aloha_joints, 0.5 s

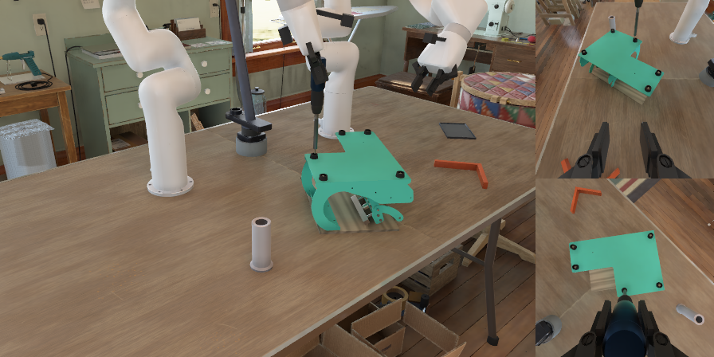R joints 19 -33 11 134 14 60 -23, 383 -102 348, 25 26 -93, 73 -69 0, 34. L joints 23 -19 -36 136 35 72 -114, 424 270 261, 0 -71 -71, -100 0 0, 39. Camera 1173 -911 616, -69 58 -43, 64 77 0
[0.409, -0.338, -0.621, 2.372, 0.610, 1.263, -1.992, 0.44, 0.331, -0.579, 0.187, 2.331, 0.241, 1.041, -0.394, 0.38]

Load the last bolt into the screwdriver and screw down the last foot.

[0.409, -0.338, -0.621, 2.372, 0.610, 1.263, -1.992, 0.44, 0.334, -0.587, 0.189, 2.354, 0.244, 1.028, -0.394, 0.22]
